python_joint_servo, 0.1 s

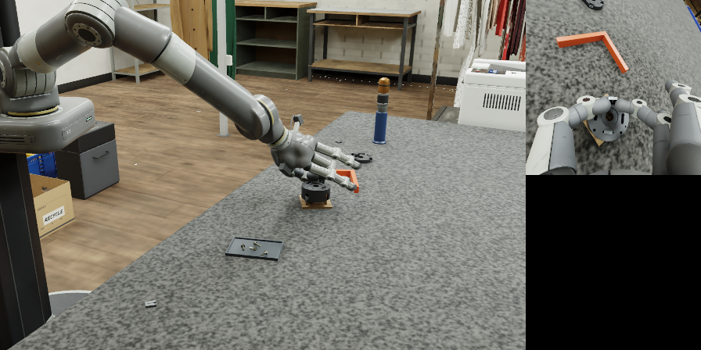R joints 41 63 46 92 1 13 -7, 802 37 824, 55 47 -69, 81 -49 32, 6, tips 0 -16 158, 30 95 176, 0 13 161, -30 95 176. Torso joints 704. Base. Camera 798 -1292 1339, -10 93 -36, 99 11 0
arm.servo_j([0.712, 1.095, 0.811, 1.600, 0.016, 0.219, -0.126])
arm.gripper.move(0.006)
arm.move_thumb(0.000, -0.016, 0.158)
arm.move_index(0.030, 0.095, 0.176)
arm.move_middle(0.000, 0.013, 0.161)
arm.move_ring(-0.030, 0.095, 0.176)
torso.move(0.704)
base.move(0.000, 0.000, 0.000)

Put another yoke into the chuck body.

arm.servo_j([0.712, 1.096, 0.811, 1.600, 0.016, 0.216, -0.127])
arm.gripper.move(0.000)
arm.move_thumb(0.000, -0.012, 0.155)
arm.move_middle(0.000, 0.004, 0.156)
